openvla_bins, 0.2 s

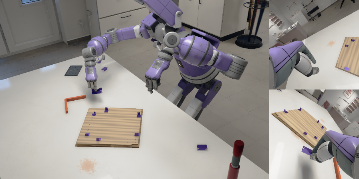R -237 -2 1675, 7 86 51, 6 51 -86, 0, tips 15 41 124, 17 52 126, 6 44 66, -10 41 59. L 83 -1 1212, 6 84 55, 68 -43 59, 5, tips 15 -32 124, 15 -62 125, 7 -44 74, -10 -41 66. Base. Camera 983, -6 -84 -55

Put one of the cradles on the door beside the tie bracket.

131 151 99 129 141 135 0 128 128 128 128 128 128 128 128 128 128 128 128 128 128 128 128 128 128 14 128 128 128 128 128 128 128 128 128 128 128 128 128 128 128
